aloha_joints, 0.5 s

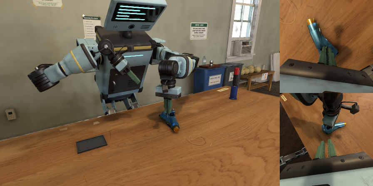R joints 99 50 -55 131 84 -74 12, 443 -102 974, 27 58 -77, 91 -42 0, 12. L joints 109 10 -81 78 -103 94 7, 545 6 827, 0 0 -100, -87 -50 1, 5. Torso joints 354. Base. Camera 1115 -438 1143, -85 44 -29, 47 88 -5
[1.896, 0.168, -1.412, 1.367, -1.796, 1.643, 0.127, 0.04, 1.728, 0.875, -0.952, 2.292, 1.458, -1.288, 0.206, 0.11, 0.354, 0.000, 0.000, 0.000]

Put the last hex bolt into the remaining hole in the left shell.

[1.887, 0.166, -1.418, 1.365, -1.804, 1.633, 0.126, 0.00, 1.728, 0.876, -0.952, 2.292, 1.459, -1.288, 0.205, 0.11, 0.354, 0.000, 0.000, 0.000]
